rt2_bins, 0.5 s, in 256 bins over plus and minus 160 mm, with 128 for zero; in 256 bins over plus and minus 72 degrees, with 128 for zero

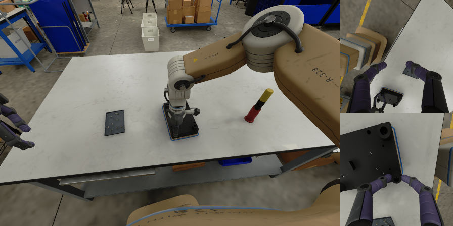R 419 -132 63, 1 0 -100, -96 29 0, 20, tips 0 -18 146, 0 18 146. L 370 291 277, 0 1 -100, 90 43 0, 44, tips 0 30 146, 0 -30 146. Base. Head -15 50. Camera 97 -19 589, 62 -17 -77, -26 -97 0

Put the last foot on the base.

0 128 128 127 128 128 128 250 128 128 128 128 128 128 128 128 128 128 128 128 166 128 128 128 128 128 128 128 128 128 128 128
